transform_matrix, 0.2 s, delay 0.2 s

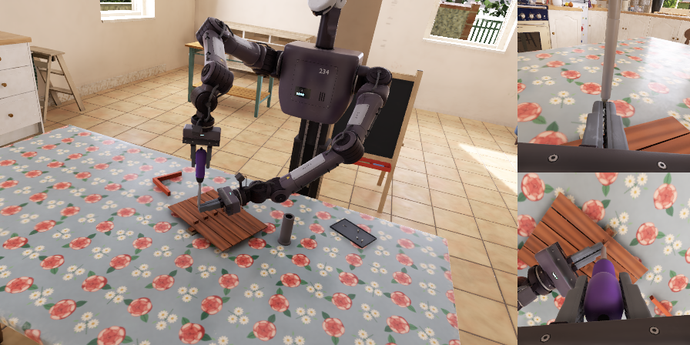R 596 -216 259, 0 0 -100, 40 -92 0, 35. L 589 -207 87, 70 -69 -18, -71 -71 -1, 2. Base. Camera 1495 277 781, -84 -28 -46, -37 92 12
right matrix: 0.916 0.402 0.001 0.596 0.402 -0.916 0.000 -0.216 0.001 0.001 -1.000 0.259; gripper: 0.035
left matrix: 0.126 -0.707 0.696 0.589 -0.133 -0.708 -0.694 -0.207 0.983 -0.005 -0.183 0.087; gripper: 0.002
base: 0.000 0.000 0.000

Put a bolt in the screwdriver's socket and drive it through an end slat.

right matrix: 0.992 0.123 -0.001 0.595 0.123 -0.992 0.003 -0.217 -0.001 -0.003 -1.000 0.260; gripper: 0.000
left matrix: 0.125 -0.707 0.696 0.589 -0.132 -0.707 -0.694 -0.208 0.983 -0.005 -0.181 0.088; gripper: 0.000
base: 0.000 0.000 0.001
